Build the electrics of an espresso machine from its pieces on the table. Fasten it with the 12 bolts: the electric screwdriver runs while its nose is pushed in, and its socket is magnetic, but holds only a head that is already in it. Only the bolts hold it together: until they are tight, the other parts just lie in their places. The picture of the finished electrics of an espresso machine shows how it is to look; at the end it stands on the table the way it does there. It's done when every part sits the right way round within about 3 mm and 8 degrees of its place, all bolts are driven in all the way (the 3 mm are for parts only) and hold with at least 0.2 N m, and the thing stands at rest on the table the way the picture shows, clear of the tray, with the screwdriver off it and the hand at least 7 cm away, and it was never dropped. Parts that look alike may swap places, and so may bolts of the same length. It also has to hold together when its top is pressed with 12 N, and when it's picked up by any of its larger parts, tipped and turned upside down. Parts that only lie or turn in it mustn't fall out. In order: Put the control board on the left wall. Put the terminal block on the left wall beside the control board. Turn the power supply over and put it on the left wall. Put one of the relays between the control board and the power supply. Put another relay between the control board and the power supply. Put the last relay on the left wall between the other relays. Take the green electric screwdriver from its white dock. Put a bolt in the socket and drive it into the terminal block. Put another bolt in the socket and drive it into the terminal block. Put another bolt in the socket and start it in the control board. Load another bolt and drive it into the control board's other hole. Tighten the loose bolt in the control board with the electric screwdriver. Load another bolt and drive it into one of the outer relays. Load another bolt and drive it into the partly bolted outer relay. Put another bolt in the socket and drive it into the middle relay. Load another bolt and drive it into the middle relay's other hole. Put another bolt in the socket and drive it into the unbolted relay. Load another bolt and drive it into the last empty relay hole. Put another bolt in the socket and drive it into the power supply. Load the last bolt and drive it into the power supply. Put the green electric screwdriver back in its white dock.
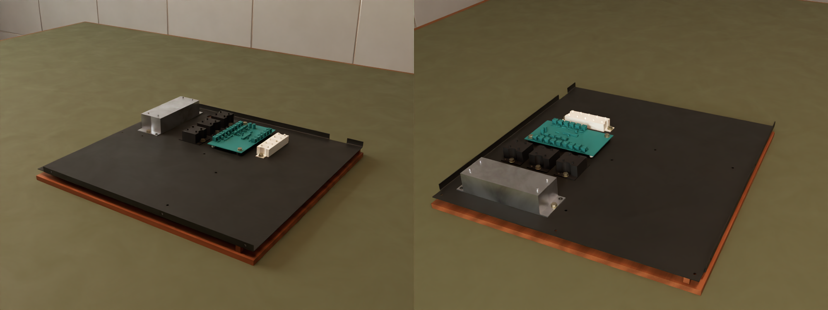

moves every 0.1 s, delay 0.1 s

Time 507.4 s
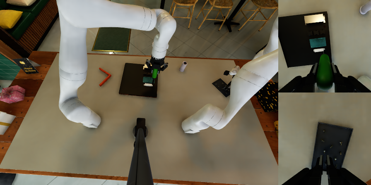C565 R672695351499600499576502565008e627553336 L527654361502600500597499477032e460544334

hold
hold
hold
hold
hold
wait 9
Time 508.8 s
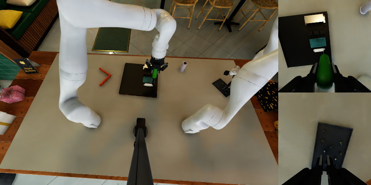C565 R672695351499600499576502565008e627553336 L527654361502600500597499477032e460544334

hold
hold
hold
hold
hold
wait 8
